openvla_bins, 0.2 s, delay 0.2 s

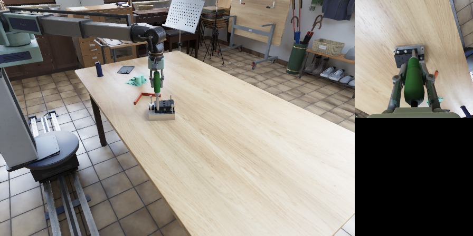R -99 -165 1100, -2 84 55, -100 1 -5, 30. Base. Camera 1428, 1 -84 -55

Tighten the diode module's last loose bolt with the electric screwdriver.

128 129 128 128 128 128 1 128 128 128
